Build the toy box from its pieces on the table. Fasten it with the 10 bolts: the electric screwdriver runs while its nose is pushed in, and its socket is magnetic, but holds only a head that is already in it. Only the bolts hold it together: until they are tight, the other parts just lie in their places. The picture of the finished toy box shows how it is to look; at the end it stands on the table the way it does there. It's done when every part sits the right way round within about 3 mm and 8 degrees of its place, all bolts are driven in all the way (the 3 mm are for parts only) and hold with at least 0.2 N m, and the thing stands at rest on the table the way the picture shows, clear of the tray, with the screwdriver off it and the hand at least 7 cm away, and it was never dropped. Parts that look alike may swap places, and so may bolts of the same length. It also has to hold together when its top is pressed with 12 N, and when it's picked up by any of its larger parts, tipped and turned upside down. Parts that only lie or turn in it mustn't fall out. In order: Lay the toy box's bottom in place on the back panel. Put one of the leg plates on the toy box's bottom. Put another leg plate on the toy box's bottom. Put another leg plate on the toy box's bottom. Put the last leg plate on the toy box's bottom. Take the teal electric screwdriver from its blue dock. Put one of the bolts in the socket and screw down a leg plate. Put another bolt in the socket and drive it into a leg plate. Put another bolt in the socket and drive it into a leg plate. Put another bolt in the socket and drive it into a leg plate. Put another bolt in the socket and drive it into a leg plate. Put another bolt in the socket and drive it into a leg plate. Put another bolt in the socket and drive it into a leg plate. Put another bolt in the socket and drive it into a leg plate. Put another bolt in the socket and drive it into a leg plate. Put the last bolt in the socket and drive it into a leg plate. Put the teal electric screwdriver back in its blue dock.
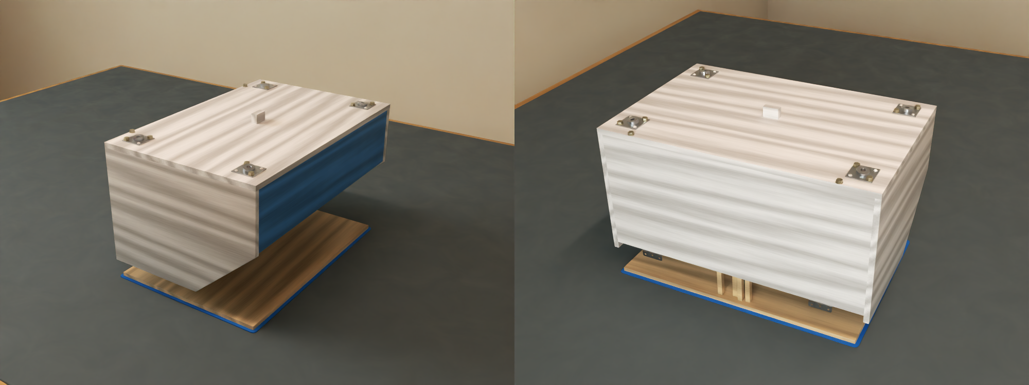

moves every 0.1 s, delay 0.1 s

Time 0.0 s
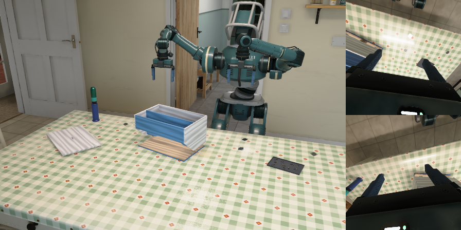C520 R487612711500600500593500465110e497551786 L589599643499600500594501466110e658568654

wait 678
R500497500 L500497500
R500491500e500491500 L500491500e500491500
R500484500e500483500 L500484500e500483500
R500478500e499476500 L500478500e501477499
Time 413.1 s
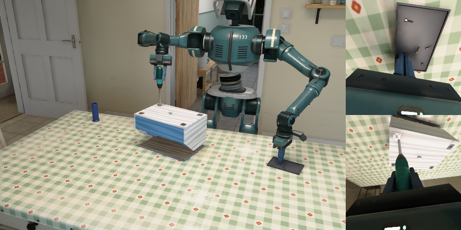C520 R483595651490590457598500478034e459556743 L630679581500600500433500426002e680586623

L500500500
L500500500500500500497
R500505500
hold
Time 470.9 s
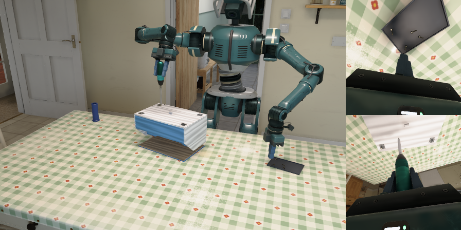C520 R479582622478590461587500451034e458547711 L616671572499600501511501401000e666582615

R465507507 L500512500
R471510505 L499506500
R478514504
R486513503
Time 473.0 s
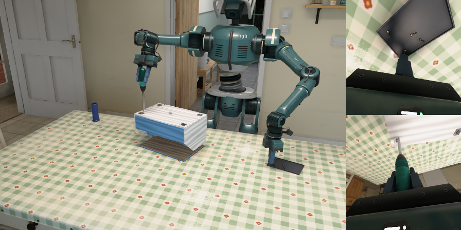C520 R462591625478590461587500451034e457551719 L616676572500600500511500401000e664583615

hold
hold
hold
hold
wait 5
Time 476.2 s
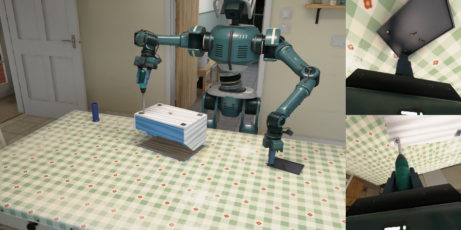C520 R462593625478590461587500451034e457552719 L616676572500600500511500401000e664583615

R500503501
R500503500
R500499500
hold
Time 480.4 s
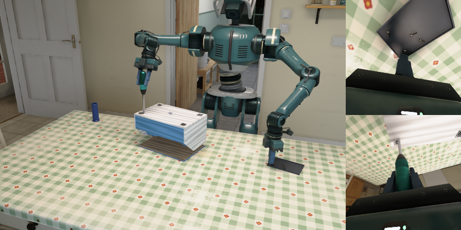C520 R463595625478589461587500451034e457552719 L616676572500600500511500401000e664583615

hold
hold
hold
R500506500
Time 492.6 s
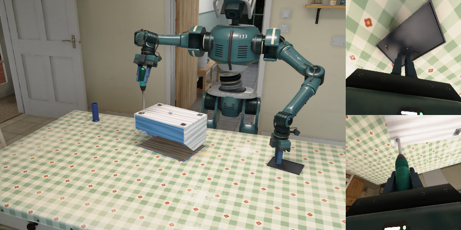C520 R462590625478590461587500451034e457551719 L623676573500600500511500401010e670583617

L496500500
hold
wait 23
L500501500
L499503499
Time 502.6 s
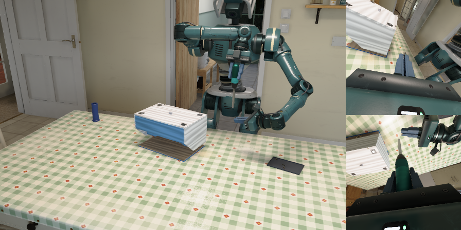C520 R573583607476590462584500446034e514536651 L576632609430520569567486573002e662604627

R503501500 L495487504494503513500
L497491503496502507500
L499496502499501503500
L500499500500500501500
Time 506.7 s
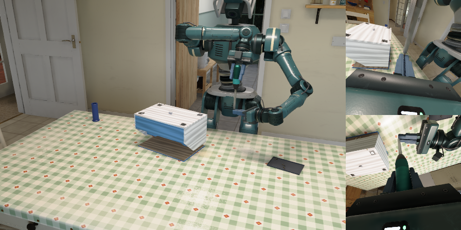C520 R574583607476590463584500446034e515536651 L575624611431515571572499570002e662604627

L500497500
R500499500500500500500 L500500500
L500500500
hold
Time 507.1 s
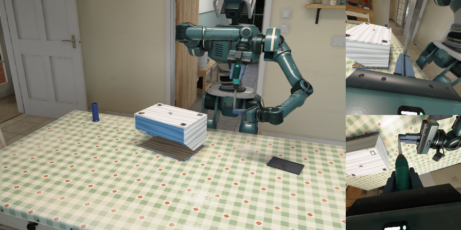C520 R574583607476590463584500445034e515536651 L575623611431515571572499570002e662604627

hold
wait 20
L500500500500500500509
hold
hold
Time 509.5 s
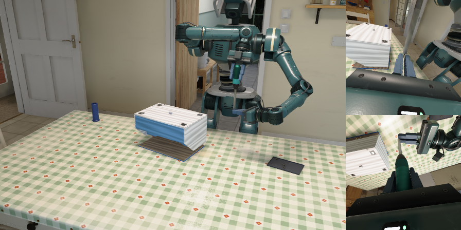C520 R573583607476590463584500445034e515536651 L575623611431515571572499570011e662604627

R501499501
hold
L502500498
L505500496
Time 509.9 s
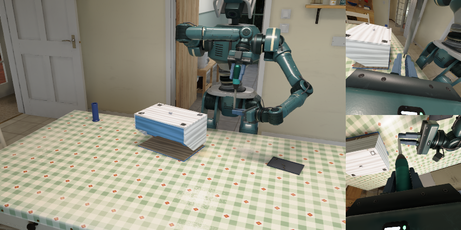C520 R574583607476590463584500445034e515536651 L575623610431515571572499570011e662604627

R499497501 L509501490498501499500
R497496501 L514503485495501499497
R492494500 L520509479488502497507
R485493499 L526516475481503494507
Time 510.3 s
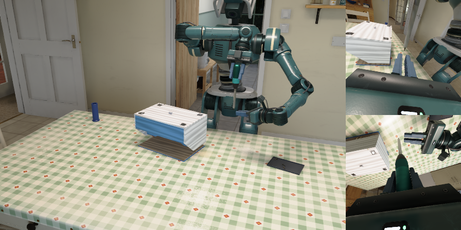C520 R572582607476590463584500445034e514535651 L581625604433523571573504568008e662601624

R474493494 L530524471475504492500
R464496489 L533530470470506490497
R457499484 L534533469468508489500
R454501482 L534533468468510488500
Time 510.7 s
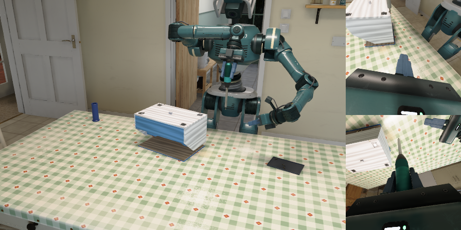C520 R558581603476590463584500445034e503536655 L595638592444559559580520557000e666594621

R452501481 L536533466469512487500
R451500480 L538531466470513486500
R451500480 L537529466472513485500
R452500481 L535528467473514484500
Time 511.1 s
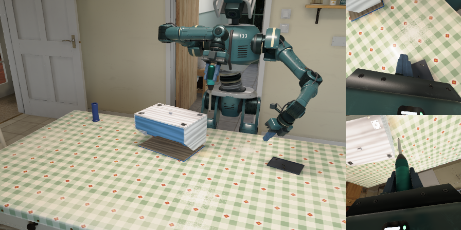C520 R537581594476590463584500445034e491538661 L611652578468588534593522531000e669589620

R455502482 L532528470476514485500
R458504483 L528527475479512486500
R464507484 L523527479484510488500
R470510486 L518527483488508490500
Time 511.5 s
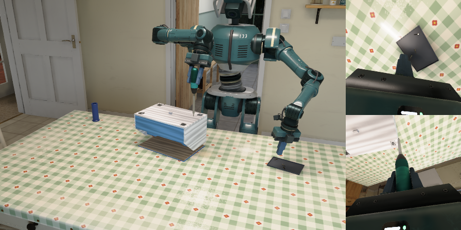C520 R519584587476590463584500445034e485541665 L623664566492599509599508508000e669589620

R477513490 L513527488491506493500
R483514494 L509526493494503495500
R491511497 L504520497497501497500
R496508499 L501513500
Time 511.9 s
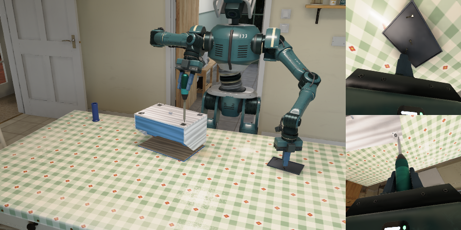C520 R511589583476590463584500445034e483544666 L627674563500600500600500502000e666592620

R499505500 L501507500
hold
hold
hold
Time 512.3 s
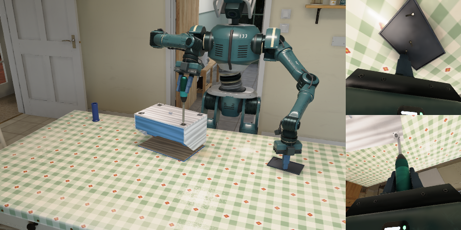C520 R511591583476590463584500445034e483545666 L627676563500600500600500502000e665593620

hold
hold
hold
hold
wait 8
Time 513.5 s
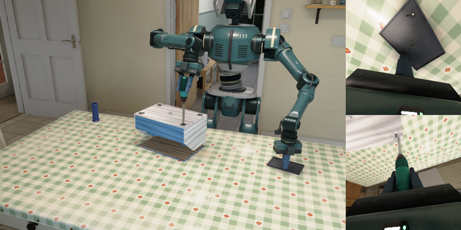C520 R511591583476590463584500445034e483545666 L627676563500600500600500502000e665593620

hold
hold
hold
hold
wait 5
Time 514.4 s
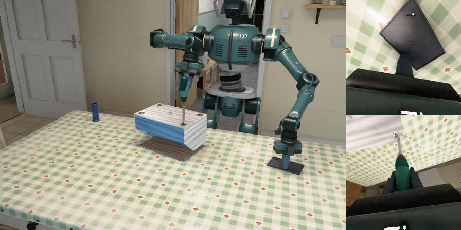C520 R511591583476590463584500445034e483545666 L627676563500600500600500502000e665593620

hold
hold
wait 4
R501500500
R502501499
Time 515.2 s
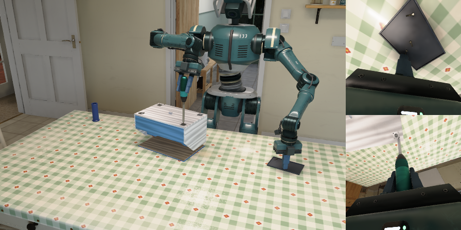C520 R511591583476590463584500445034e483545666 L627676563500600500600500502000e665593620

R502502499
R501502500
hold
R500501501
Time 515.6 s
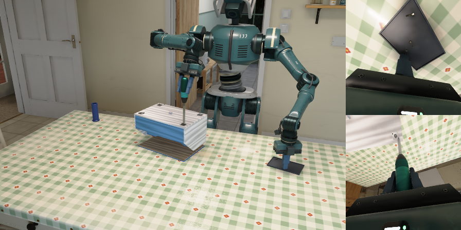C520 R511592583476590463584500445034e483546666 L627676563500600500600500502000e665593620

hold
R501500500
hold
R501500500
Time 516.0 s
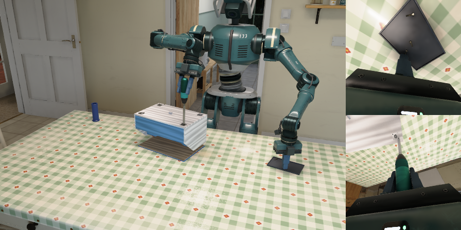C520 R511592583476590463584500445034e483546666 L627676563500600500600500502000e665593620

R500501500
R500502500
R500502501
R500503501
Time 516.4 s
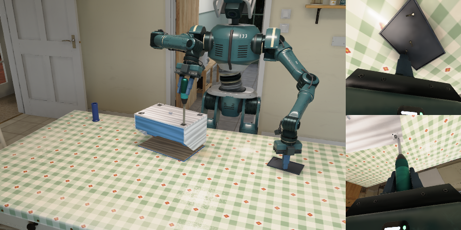C520 R511593583476590463584500445034e483546666 L627676563500600500600500502000e665593620

R500503501
R500503500
R500499500
hold
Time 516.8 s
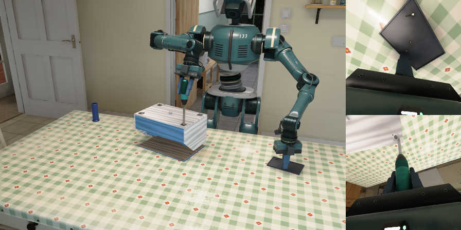C520 R511594583476590463584500445034e483547666 L628676563500600500600500502000e665593620

hold
hold
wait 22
R501501501 L500499503
R501503500 L500498507
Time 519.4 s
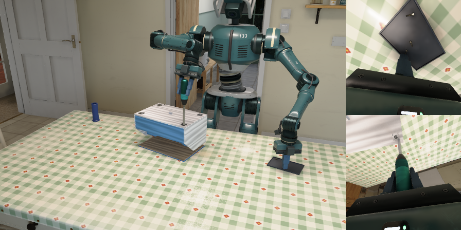C520 R511594583476590463584500445034e483547666 L627676563500600500600500502000e666593620

R501505500 L501498509
R500506500 L501500510
R500506500 L500502507
R500506500
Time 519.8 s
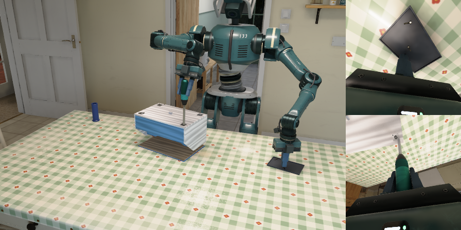C520 R511595583475589463584500445034e483547666 L628676567500600499600500502000e669592621

R500506500 L500502500
L500502500
L500503500
hold
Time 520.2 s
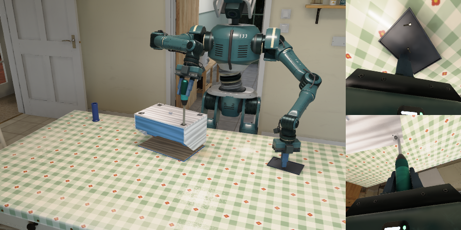C520 R511595583475589463584500445034e483547666 L628677567500600500600500502000e669593622

R499506500 L501502501
L504502503
L506502504
R500505499 L507502505
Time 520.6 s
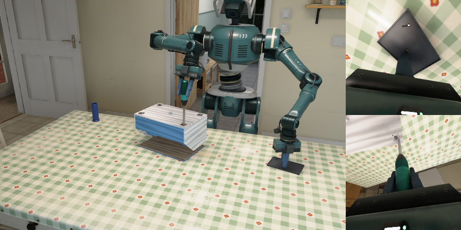C520 R511595583476589462584500445034e483547666 L629677568500600499600500502000e671593622

L506502505
R501505500 L506502505
L505501503
L502499501501500500510
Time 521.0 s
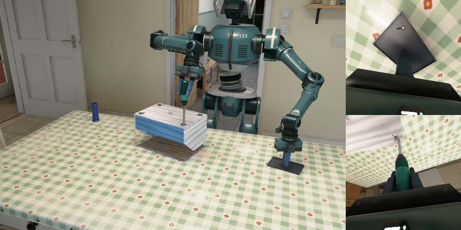C520 R511595583475589463584500445034e483547666 L631677570500600499600500502000e673592623

R500506499 L500497499
L499496497500500500500
R500506500 L498497495
L498499493
